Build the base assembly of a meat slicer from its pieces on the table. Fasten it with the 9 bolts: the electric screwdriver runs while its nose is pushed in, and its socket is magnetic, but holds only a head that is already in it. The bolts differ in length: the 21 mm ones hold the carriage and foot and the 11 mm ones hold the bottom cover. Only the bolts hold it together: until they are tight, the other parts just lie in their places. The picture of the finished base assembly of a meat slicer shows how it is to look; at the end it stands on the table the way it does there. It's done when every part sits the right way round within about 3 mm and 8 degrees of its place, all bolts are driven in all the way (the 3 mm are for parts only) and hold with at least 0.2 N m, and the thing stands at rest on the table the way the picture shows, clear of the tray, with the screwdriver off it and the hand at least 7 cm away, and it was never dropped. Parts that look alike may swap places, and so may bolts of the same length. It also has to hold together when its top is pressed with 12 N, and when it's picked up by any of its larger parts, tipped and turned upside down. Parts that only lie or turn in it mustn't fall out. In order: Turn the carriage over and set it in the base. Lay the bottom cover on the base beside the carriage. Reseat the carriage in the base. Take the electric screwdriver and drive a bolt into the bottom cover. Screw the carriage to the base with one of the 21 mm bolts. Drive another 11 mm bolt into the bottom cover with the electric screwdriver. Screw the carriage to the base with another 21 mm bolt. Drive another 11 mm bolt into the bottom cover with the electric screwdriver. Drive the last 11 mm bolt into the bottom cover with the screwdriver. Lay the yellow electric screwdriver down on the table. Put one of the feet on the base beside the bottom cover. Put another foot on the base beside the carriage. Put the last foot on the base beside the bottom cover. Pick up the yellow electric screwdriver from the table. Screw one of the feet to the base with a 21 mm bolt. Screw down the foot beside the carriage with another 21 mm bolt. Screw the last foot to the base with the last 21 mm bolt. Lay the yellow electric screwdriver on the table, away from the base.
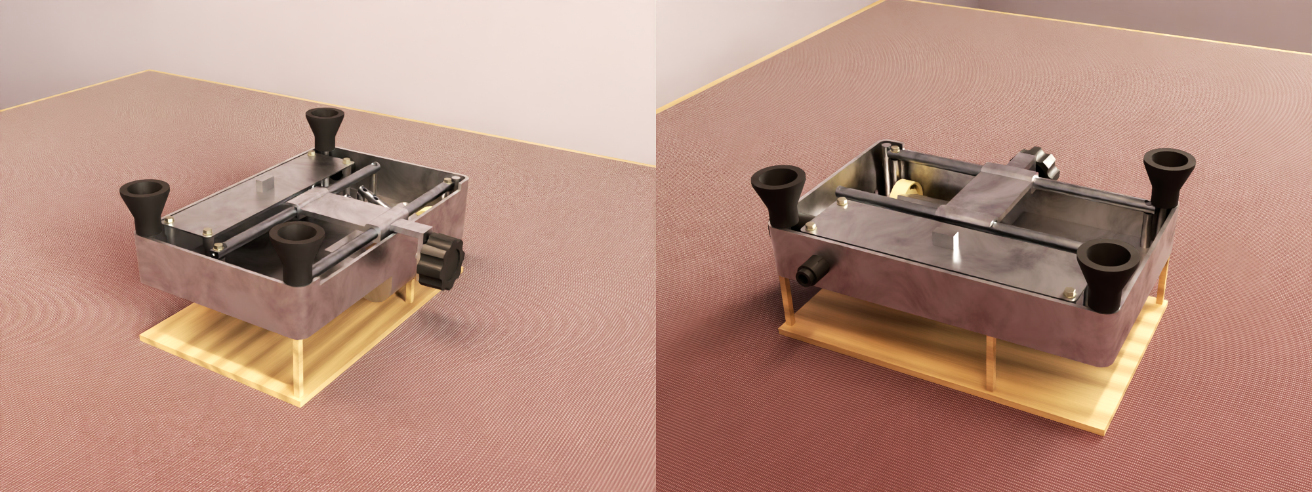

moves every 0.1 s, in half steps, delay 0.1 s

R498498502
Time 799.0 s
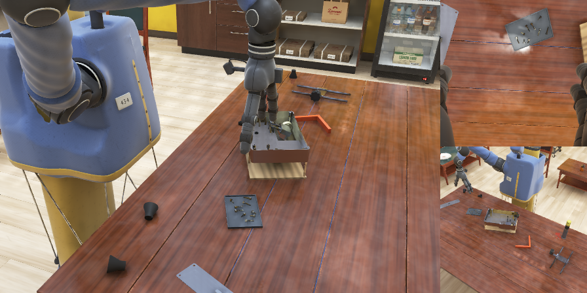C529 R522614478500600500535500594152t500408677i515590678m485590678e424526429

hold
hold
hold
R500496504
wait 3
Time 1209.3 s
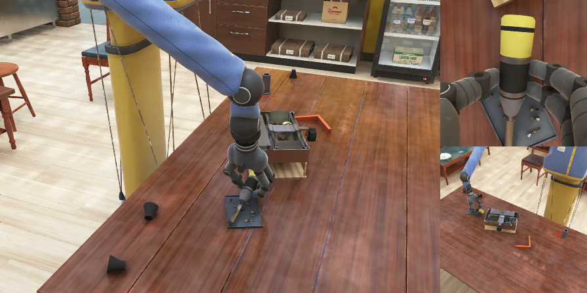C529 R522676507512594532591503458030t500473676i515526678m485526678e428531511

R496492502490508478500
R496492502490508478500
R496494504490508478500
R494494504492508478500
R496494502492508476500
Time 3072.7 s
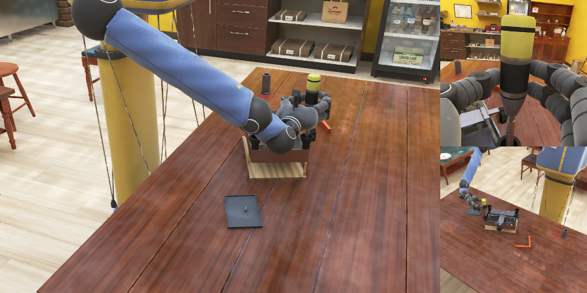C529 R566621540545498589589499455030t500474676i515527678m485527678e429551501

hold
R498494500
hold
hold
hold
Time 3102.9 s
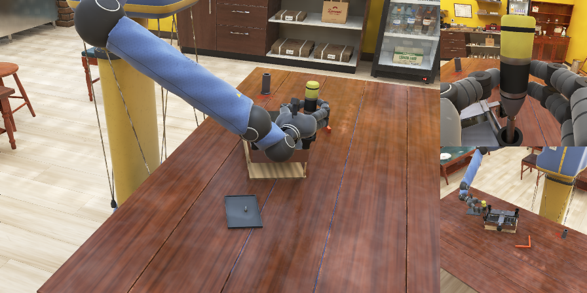C529 R566627539545497589589499455030t500474676i515527678m485527678e430555501

hold
hold
hold
hold
R498502502
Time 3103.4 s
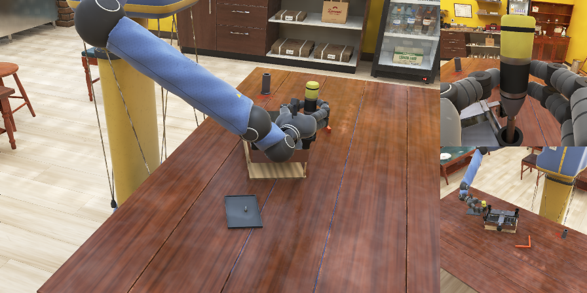C529 R566627540545497589589499455030t500474676i515527678m485527678e430555501

hold
hold
Rt500518494i500480493m500481493
hold
Rt500520493m500482494
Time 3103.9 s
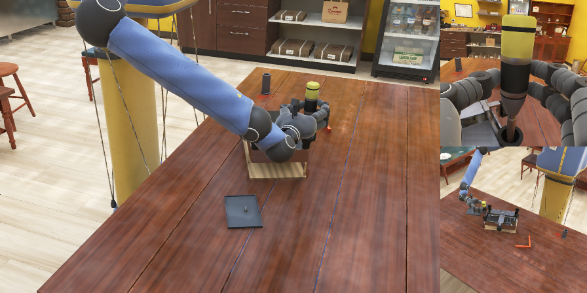C529 R566627540544497590590499456030t500474676i515528678m485527678e431555501

Ri500482494
R498502502
hold
hold
hold
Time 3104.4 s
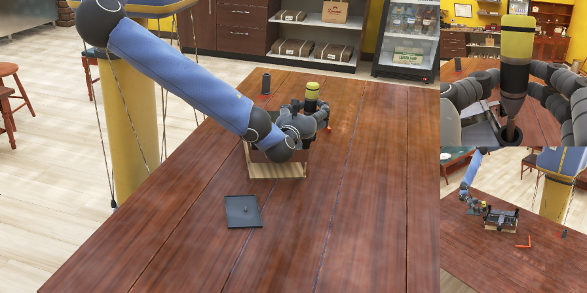C529 R566627540545497589589499455030t500474676i515527678m485527678e431555501

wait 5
Re526590544
hold
Rm500484495
Rm500485495
hold
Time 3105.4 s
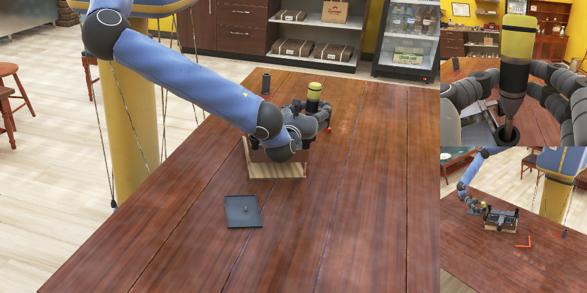C529 R567627539546498589589499454030t500473677i515527678m485526678e432565506

hold
R498500506
hold
hold
hold
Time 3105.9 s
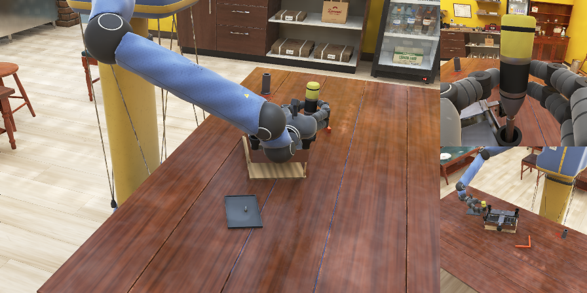C529 R566627539545497589589499455030t500473677i515527678m485526678e433567507

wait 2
R498494504
R498490504
hold
Rt500514496i500489497m500489497
Rt500503499i500497499m500497499
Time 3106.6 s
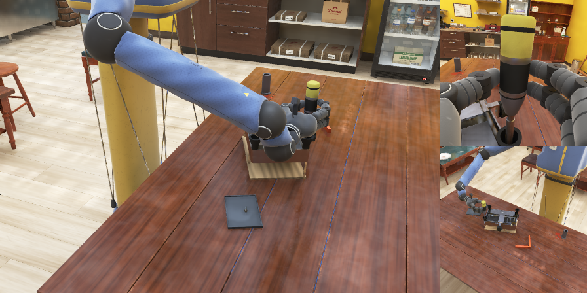C529 R566626539545498589589499455030t500473677i515527678m485526678e432567507

Rt500499500i500501500m500501500
Rt500498500i500503500m500502500
Rt500497500i500504500m500503500
Rt500497500m500504500
hold
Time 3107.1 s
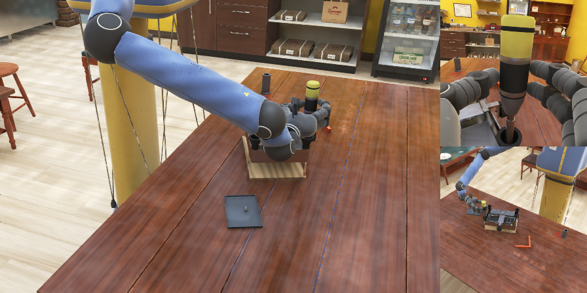C529 R566626539545498589589499455036t500470677i515530678m485529678e432567507

Rt500498500m500501500
hold
hold
hold
hold
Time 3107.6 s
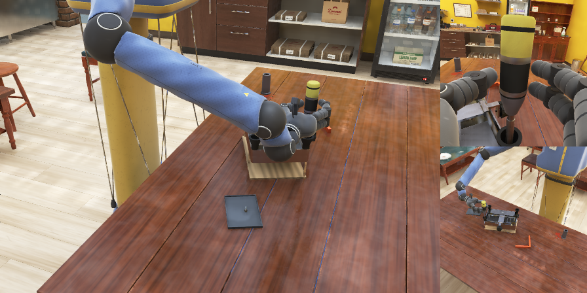C529 R566626539545498589589499455041t500467677i515531678m485531678e432567507

hold
hold
hold
hold
hold
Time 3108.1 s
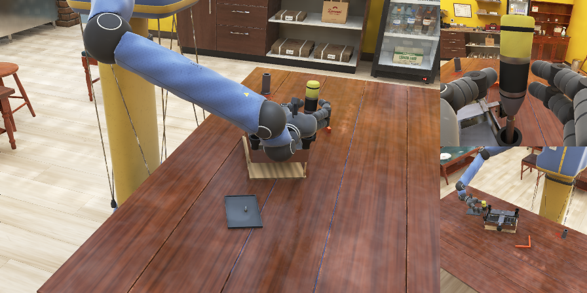C529 R566626539545498589589499455041t500467677i515531678m485531678e432567507

hold
hold
hold
hold
hold
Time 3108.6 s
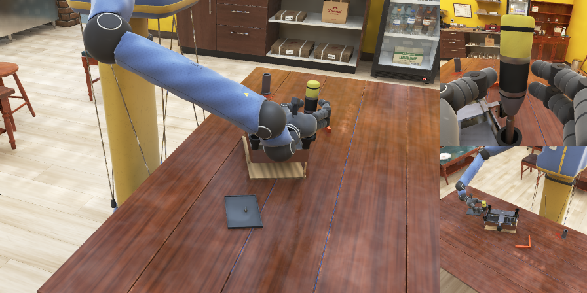C529 R566626539545498589589499455041t500467677i515531678m485531678e432567507

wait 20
R498498506498500500500
R496498508496500502500
R496496506496500502500
hold
R498496504498500500500
hold
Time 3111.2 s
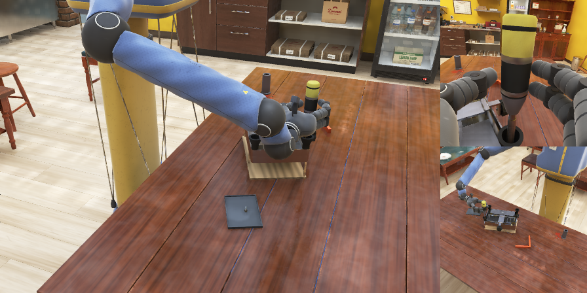C529 R566627540545500589589499455041t500467677i515531678m485531678e431566506

hold
hold
hold
hold
hold
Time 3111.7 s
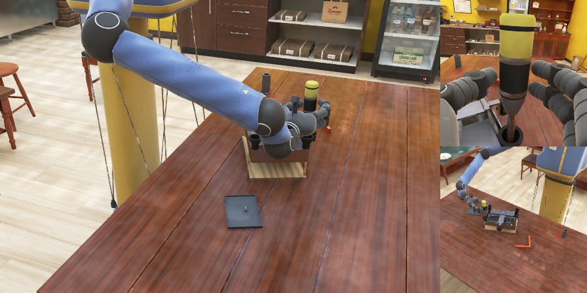C529 R566627540545500589589499455041t500467677i515531678m485531678e431566506

hold
Rt500506499i500496500m500495500
hold
Rt500506499i500496500m500495500
Rt500501500i500496500m500499500
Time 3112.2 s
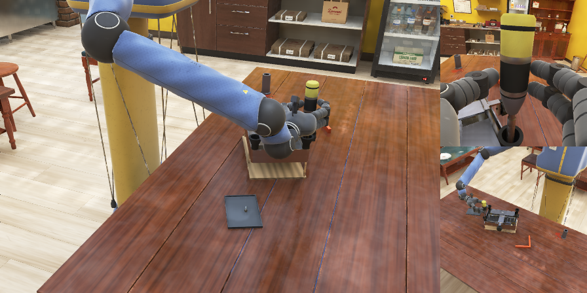C529 R566627540545500589589499455035t500471677i515529678m485529678e431566506

Rt500501500i500499500m500498500
Rt500509497i500494498m500492497
Rt500518494i500488497m500486496
Rt500522492i500485495m500483494
Ri500485495
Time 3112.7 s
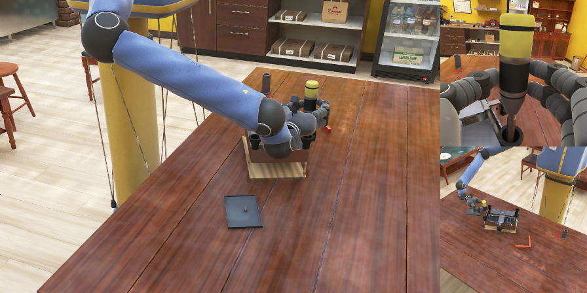C529 R566627540545500589589499455032t500473676i515527678m485527678e431566506

Ri500484495m500482494
hold
hold
hold
hold
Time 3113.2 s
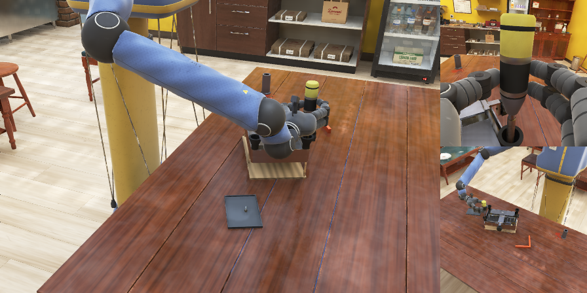C529 R566627540545500589589499455031t500474676i515527678m485527678e431566506

hold
hold
hold
hold
hold
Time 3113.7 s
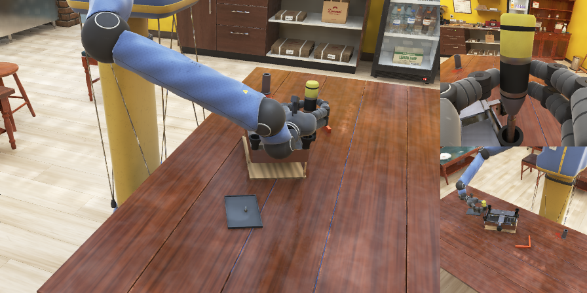C529 R566627540545500589589499455031t500474676i515527678m485527678e431566506

hold
hold
hold
hold
hold
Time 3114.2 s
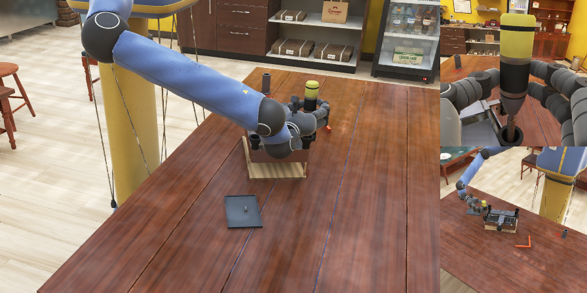C529 R566627540545500589589499455031t500474676i515527678m485527678e431566506

hold
hold
hold
Rm500483495
hold
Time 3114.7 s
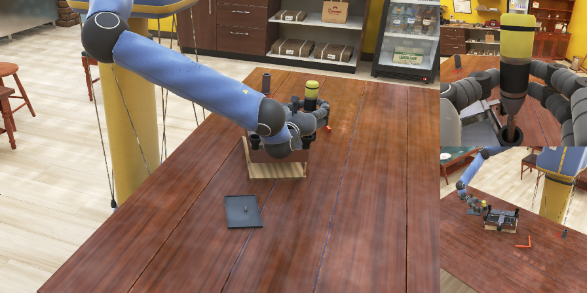C529 R566627540545500589589499455031t500474676i515527678m485527678e431566506

hold
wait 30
R500492504
R500482504500500502500
R502466502
R500446502
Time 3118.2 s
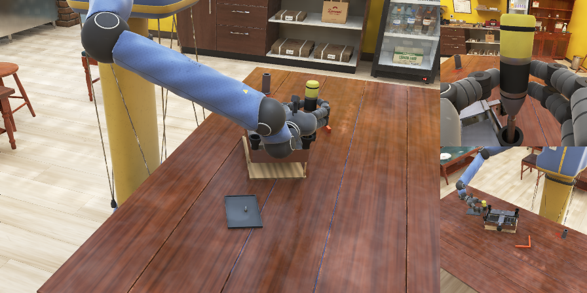C529 R566626540545501589589500455031t500474676i515527678m485527678e431566506

R496442502498500498500
R492448496490500492500
R488462490484500486500
R484476482478500480500
R484488480474498476500
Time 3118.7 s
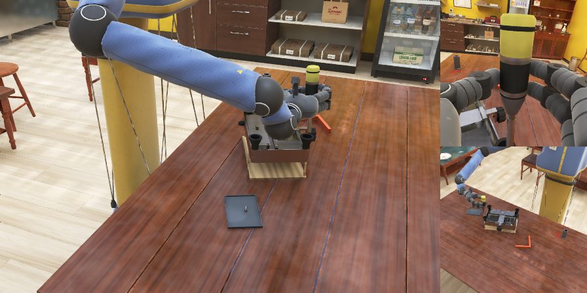C529 R565614538545505589589492455031t500474676i515527678m485527678e425561504

R484490480472498476500
R486490480472500476500
R484490480472500476500
R484488482472500474500
R484490480472500474500
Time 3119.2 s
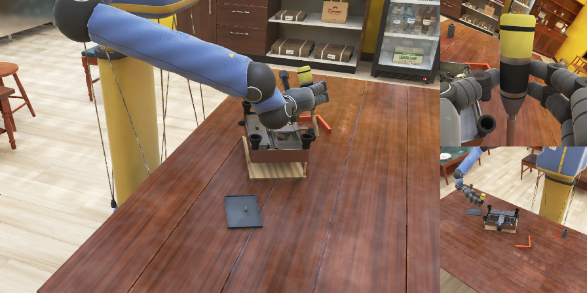C529 R561613532547517587584462462031t500473676i515527678m485527678e419550499

R484492482472498476500
R486492480472498476500
R486494480472498478500
R484500482470494478500
R482500482470492478500
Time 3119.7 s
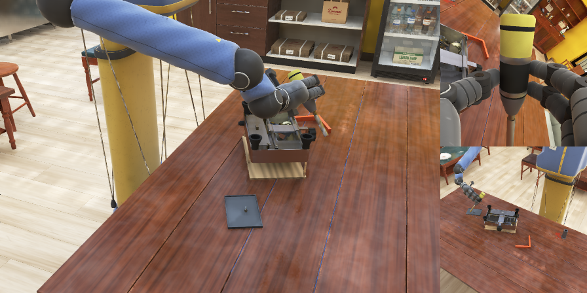C529 R558612526551528581573435477031t500473676i515527678m485527678e412541497

R482500482470492478500
R482500480470494480500
R484500478470494480500
R484500480470492478500
R484500482470492478500
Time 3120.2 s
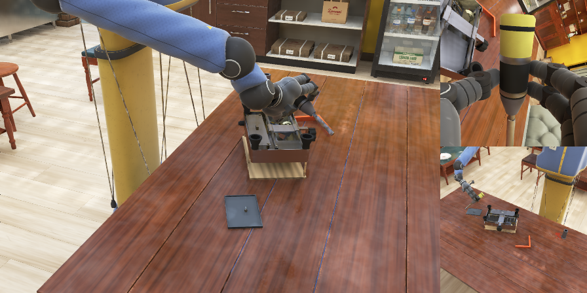C529 R554614520552540575559419502031t500473676i515527678m485527678e408533495

R484500482470492480500
R484500480470492480500
R484502480470490480500
R484504478470488482500
R484502478470488482500
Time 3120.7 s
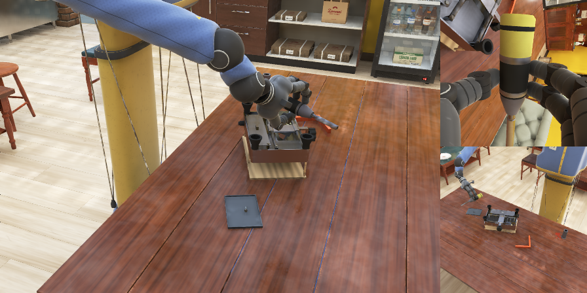C529 R550616514555550567541414530031t500473676i515527677m485527678e403527495

R484504480470488484500
R484508480470486484500
R486506482470486484500
R486506482468488484500
R484506482468488484500
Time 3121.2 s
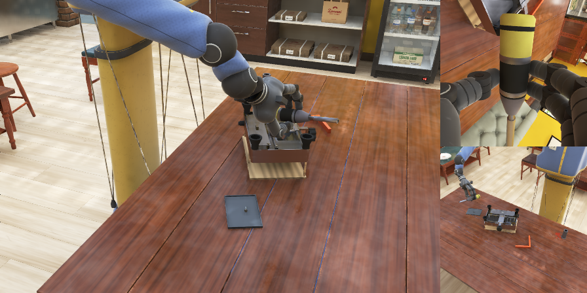C529 R546619507556558559522421558031t500473676i515527678m485527678e399522495

R484506482470486484500
R484506482470486486500
R486506482468486486500
R486506484468484486500
R484508484468484488500
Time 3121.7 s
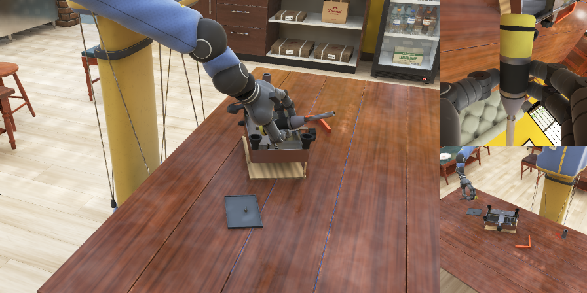C529 R542623501558566548503440580031t500473676i515527678m485527678e395518495

R484510484470484490500
R486510482470484490500
R486510482468482490500
R486510482468482492500
R484510482468482492500
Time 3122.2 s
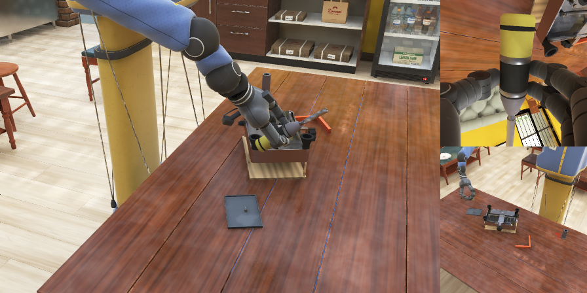C529 R539627496558573537483466593031t500473676i515527678m485527678e392515495

R484508480468484490500
R482508480468484490500
R484508480470482492500
R484510480470482494500
R484510480468482494500
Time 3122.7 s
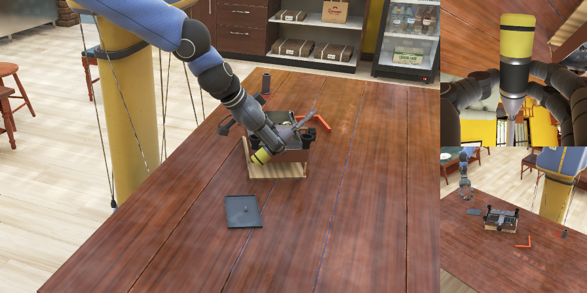C529 R535631489559577525466496594031t500473676i515527678m485527678e390512496

R484512482468480496500
R484514482468480498500
R486514480468482498500
R486514480468482498500
R486514482468480498500
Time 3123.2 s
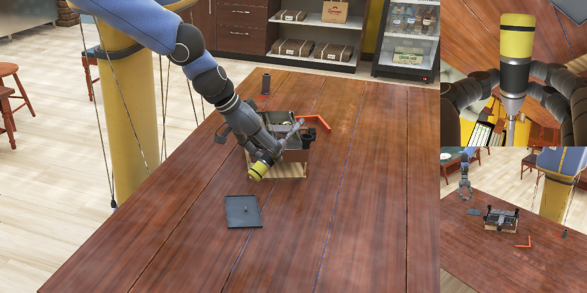C529 R531636483558581512450524583031t500473676i515527678m485527678e388511496

R484514484468480498500
R482516484468480498500
R482518484470480498500
R486518482470480500500
R486518480468482500500
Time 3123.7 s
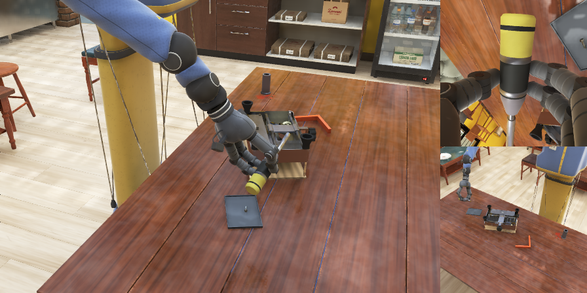C529 R527642477558581500436546562031t500474676i515527678m485527678e387510496

R484522482468482502500
R482524482468480504500
R484526482468480504500
R484528482470482506500
R484526482470482506500
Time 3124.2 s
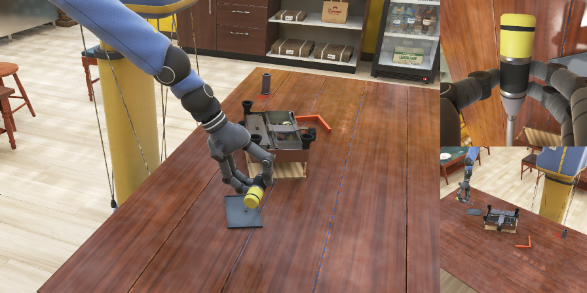C529 R523650470557581486426558533031t500474676i515527678m485527678e387512496

R482524482468480506500
R482526480468480506500
R484524480468482506500
R486522482470484506500
R488524488474484504500
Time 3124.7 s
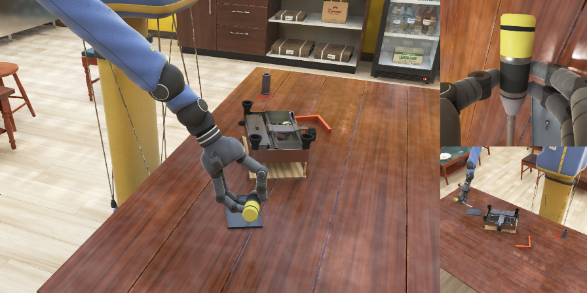C529 R519658464556579474419558501031t500474676i515527678m485527678e388516497

R492526490480488502500i500484495e516522498
R494526494486492502500
R500526498
R498526504
R498512504
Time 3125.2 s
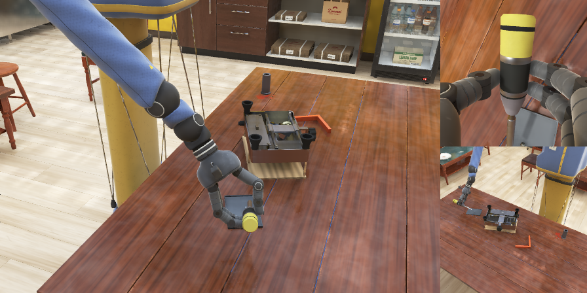C529 R518666461556576467418555484031t500474676i515527678m485527678e391521496

hold
hold
hold
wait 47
R498496504
R488504506498502500500
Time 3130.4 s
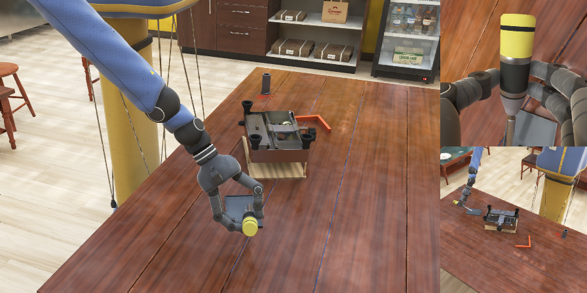C529 R518669461556576467418555485031t500474676i515527678m485527678e392523496

R478512508498504500500
R480514508
R488514506
R496512506
R500508504
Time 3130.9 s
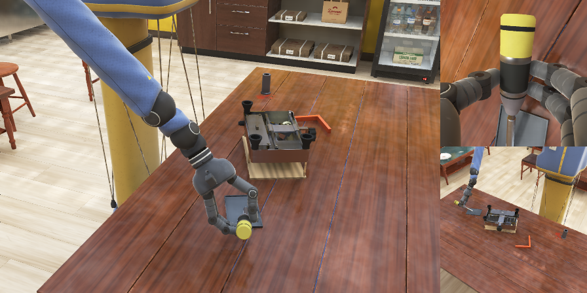C529 R514673462556576466417554486031t500474676i515527678m485527678e392524497

R500502504i500483494
hold
hold
hold
hold
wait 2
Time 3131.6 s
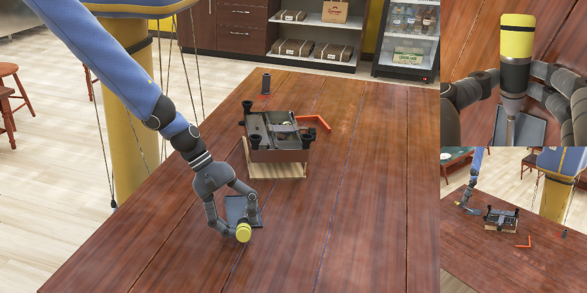C529 R514675462556576466417554486031t500474676i515527678m485527678e392525497

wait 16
R500496504498502500500
R500496506
R502494510498502500500
hold
R500494508498500500500
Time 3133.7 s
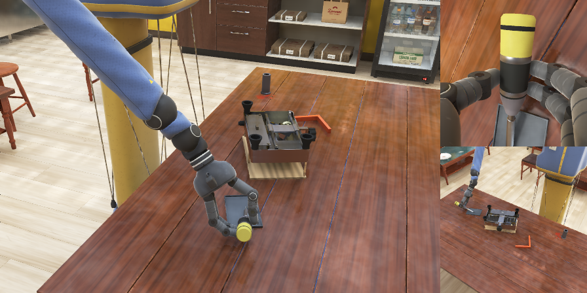C529 R515675463555575464417554486031t500474676i515527678m485527678e393526497

R500494510
R500494514
R500494514
R500494514
R500494514
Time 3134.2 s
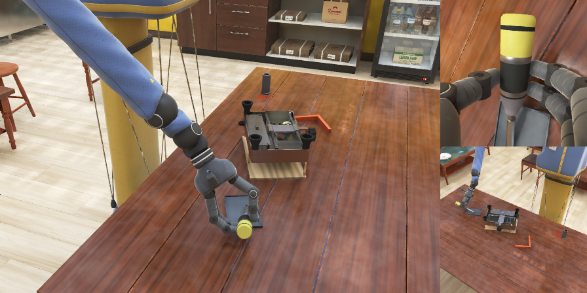C529 R515674465555575464417554486031t500474676i515527678m485527678e393526497

R500494512
R500494512
R502494512
R500494514
R498494516
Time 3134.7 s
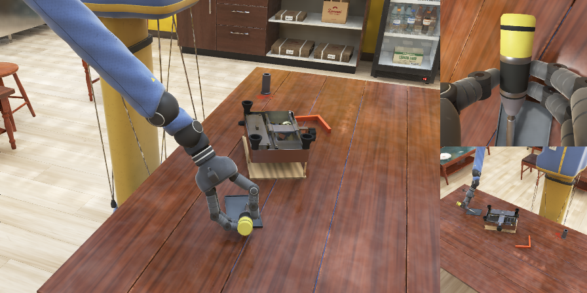C529 R516674468555575464417554486031t500474676i515527678m485527678e393526497

R498494516
R500494516
R500494514
R500496514
R498496512
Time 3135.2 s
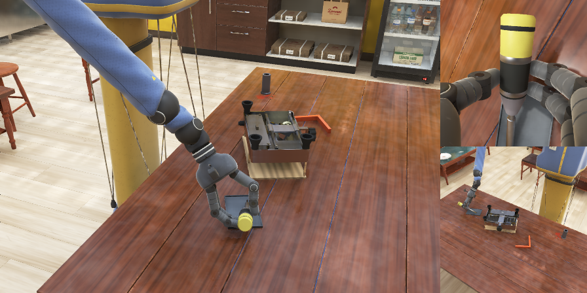C529 R516674471555575464417554486031t500474676i515527678m485527678e393526497

R498496512
R500494512
R500492514
R500494514
R498496514
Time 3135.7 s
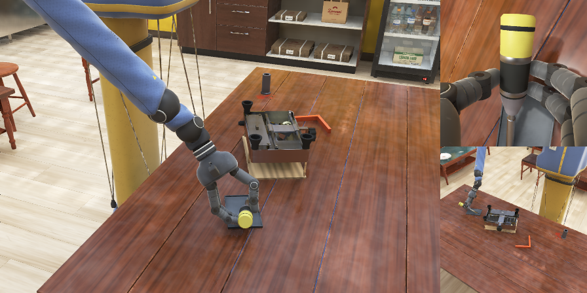C529 R516674474555575464417554486031t500474676i515527678m485527678e393527497

R498496516
R498496514
R498496510
R498496508
hold
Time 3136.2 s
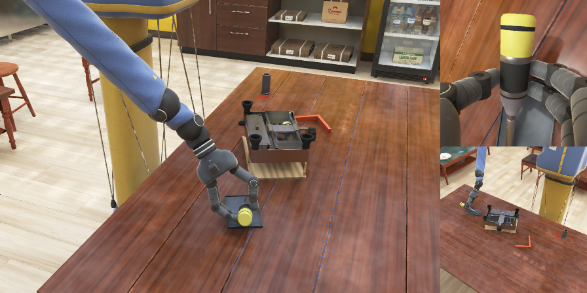C529 R516674477555575464417554486031t500474676i515527678m485527678e393527497

hold
hold
hold
hold
hold
hold
hold
hold
Rt500519493
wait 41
R500496502502502502500
R500502498508506508500
R500508496512508514500
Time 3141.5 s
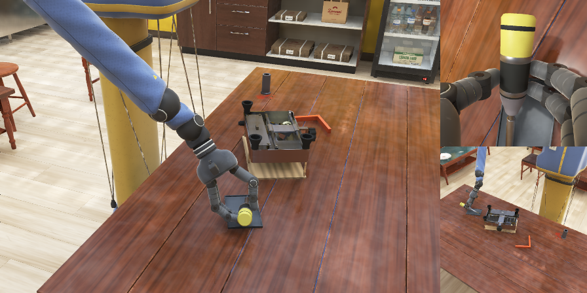C529 R516675477555576464417554487031t500474676i515527678m485527678e393527497

R498508494514508516500
R500504496514506516500
R500502498512504516500
R502500500508502512500
hold
